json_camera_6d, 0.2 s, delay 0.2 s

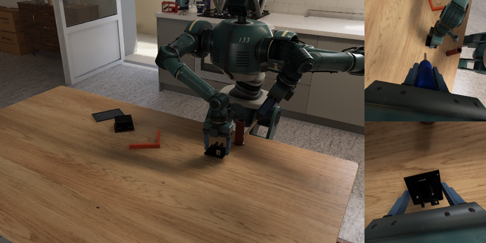R 141 113 1446, 0 90 44, 88 20 -42, 80. L 284 -46 1216, -38 67 64, 45 -47 76, 35. Base. Camera 1551, 0 -89 -45
{"right": {"position": [0.141, 0.113, 1.446], "rotation": [0.466, -0.388, 0.795, 0.885, 0.204, -0.419], "gripper": 0.080}, "left": {"position": [0.284, -0.046, 1.216], "rotation": [-0.808, -0.576, 0.127, 0.454, -0.470, 0.757], "gripper": 0.035}, "base": [0.000, 0.000, 0.000]}

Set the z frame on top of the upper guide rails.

{"right": {"position": [0.106, 0.084, 1.452], "rotation": [0.840, -0.242, 0.485, 0.542, 0.372, -0.753], "gripper": 0.070}, "left": {"position": [0.284, -0.047, 1.216], "rotation": [-0.807, -0.576, 0.127, 0.454, -0.469, 0.758], "gripper": 0.000}, "base": [0.000, 0.000, 0.000]}
